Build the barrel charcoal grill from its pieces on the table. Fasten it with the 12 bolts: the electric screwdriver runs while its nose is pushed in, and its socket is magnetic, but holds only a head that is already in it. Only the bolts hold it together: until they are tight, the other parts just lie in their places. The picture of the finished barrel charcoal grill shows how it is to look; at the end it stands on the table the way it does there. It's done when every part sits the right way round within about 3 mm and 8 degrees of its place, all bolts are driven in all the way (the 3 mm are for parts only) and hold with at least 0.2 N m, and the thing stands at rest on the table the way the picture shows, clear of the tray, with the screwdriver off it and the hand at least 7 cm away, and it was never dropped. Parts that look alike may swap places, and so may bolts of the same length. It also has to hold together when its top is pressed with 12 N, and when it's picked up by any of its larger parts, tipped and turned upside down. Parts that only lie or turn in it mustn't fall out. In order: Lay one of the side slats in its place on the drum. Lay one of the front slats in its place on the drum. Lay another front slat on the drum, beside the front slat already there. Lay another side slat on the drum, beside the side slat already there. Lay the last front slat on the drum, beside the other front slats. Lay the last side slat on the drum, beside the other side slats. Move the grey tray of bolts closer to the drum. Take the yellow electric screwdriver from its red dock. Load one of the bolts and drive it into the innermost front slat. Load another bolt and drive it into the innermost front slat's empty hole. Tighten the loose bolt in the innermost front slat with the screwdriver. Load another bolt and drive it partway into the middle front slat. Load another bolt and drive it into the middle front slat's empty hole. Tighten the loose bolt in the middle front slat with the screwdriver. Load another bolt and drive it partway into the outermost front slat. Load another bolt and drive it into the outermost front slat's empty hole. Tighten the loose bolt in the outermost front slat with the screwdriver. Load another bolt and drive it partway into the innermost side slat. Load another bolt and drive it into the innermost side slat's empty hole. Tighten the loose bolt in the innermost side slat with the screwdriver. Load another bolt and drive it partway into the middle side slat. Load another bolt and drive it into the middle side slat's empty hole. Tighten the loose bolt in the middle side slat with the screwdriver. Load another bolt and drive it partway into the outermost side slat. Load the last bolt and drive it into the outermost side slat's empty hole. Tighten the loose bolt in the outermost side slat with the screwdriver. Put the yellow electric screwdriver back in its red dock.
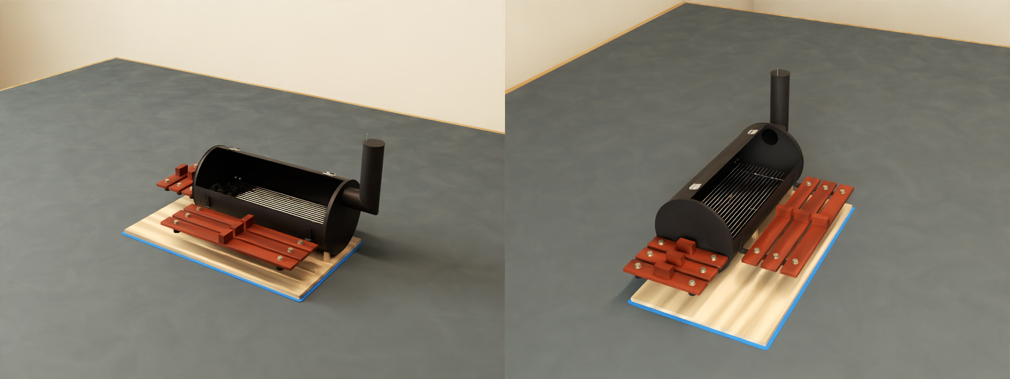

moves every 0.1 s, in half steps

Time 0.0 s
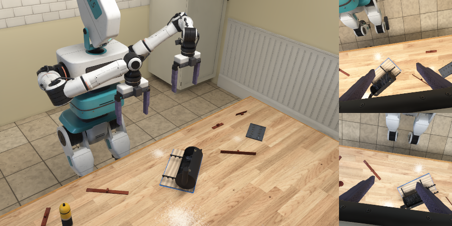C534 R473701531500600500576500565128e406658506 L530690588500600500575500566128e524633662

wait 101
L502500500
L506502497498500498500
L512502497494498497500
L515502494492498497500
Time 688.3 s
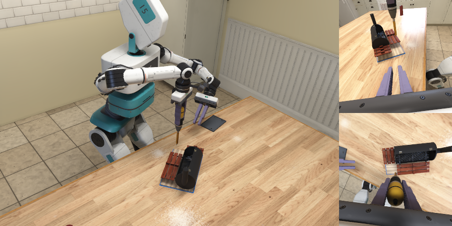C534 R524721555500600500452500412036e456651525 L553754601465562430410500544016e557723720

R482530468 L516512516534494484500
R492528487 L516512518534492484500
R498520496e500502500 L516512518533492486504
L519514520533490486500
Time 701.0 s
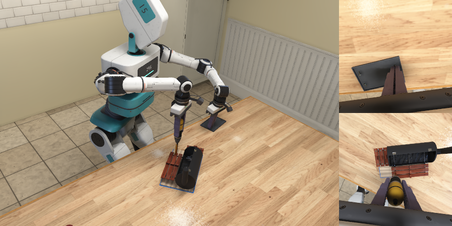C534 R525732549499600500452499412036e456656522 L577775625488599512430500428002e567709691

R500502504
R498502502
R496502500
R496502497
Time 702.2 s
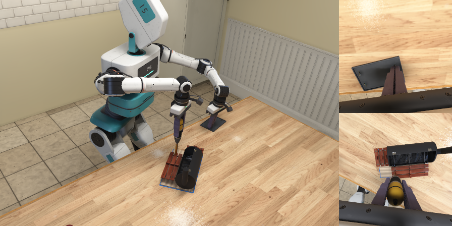C534 R524732549499600501452500412036e455656522 L577775625488599512430500428002e567709691

hold
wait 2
R500506498
R500508500
R502510500
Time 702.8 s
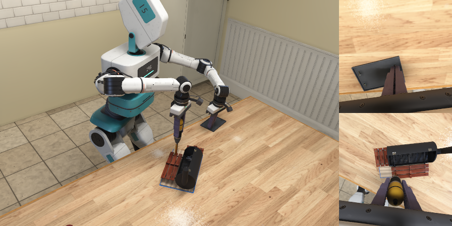C534 R524732549500600500452500412036e455656522 L577775625488599512430500428002e567709691

R502510500
R502510500
hold
hold
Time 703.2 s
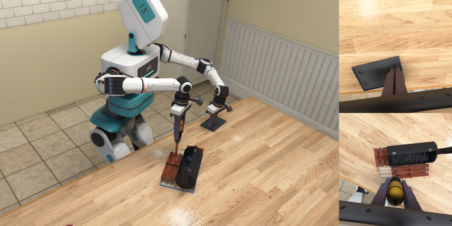C534 R524733549499600500452499412036e456656522 L577775625488599512430500428002e567709691

R500508500
hold
hold
hold
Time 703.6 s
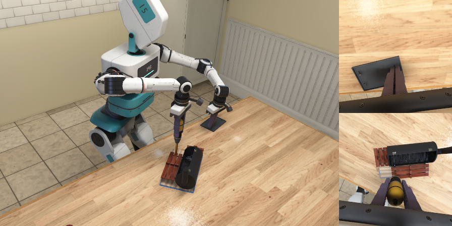C534 R524733549499600500452499412036e456656522 L577775625488599512430500428002e567709691

R500508500
hold
hold
hold
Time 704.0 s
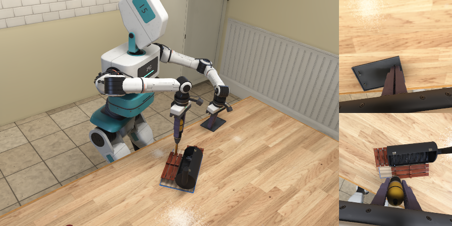C534 R524733549499600500452499412036e456656522 L577775625488599512430500428002e567709691

hold
hold
R500506500
R500500500
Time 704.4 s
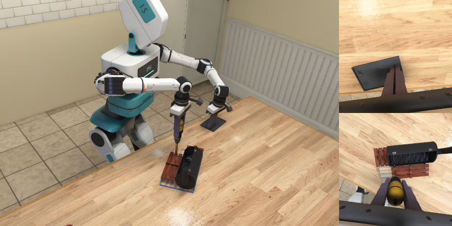C534 R524733549499600500452499412036e456656522 L577775625488599512430500428002e567709691

R500496498
hold
hold
R502502500
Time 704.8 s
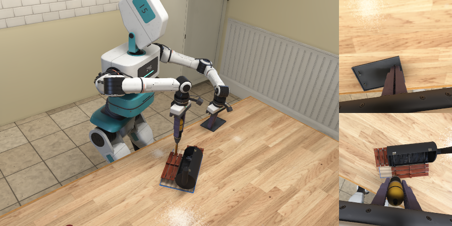C534 R524732549500600500452500412036e455656522 L577775625488599512430500428002e567709691

hold
hold
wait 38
L500500502
L500486502500502500500
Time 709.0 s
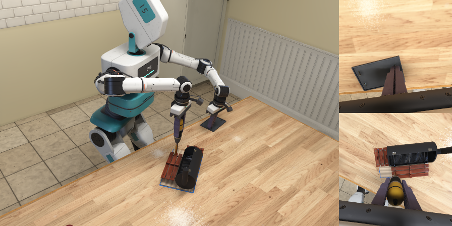C534 R524732549499600500452500412036e456656522 L577775626488599512430500429002e567709691

L500472500500508500500
L493468495500520500500
L489474489500530500500
L486482488500536500500
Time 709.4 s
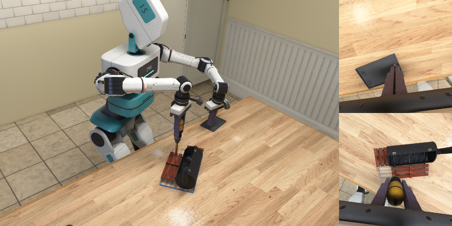C534 R524732549499600500452500412036e456656522 L576769624491599513419500442002e567706690

L487486490500536500500
L484486488498536498500
L484486488496536498500
L484488488496534498500
